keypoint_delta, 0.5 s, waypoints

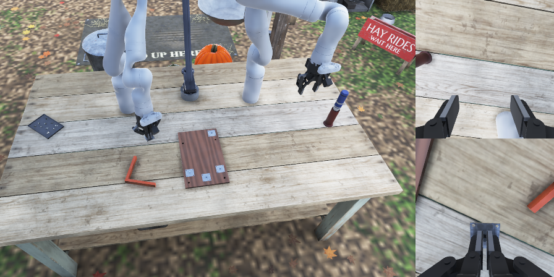R -229 976 805, 0 100 0, -81 0 -58, 4. L 453 792 917, 0 100 0, -95 0 -30, 62. Camera 1844, 3 78 63, 100 -3 0

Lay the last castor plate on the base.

R637524563500500491502500508 L654506558506502490497500513
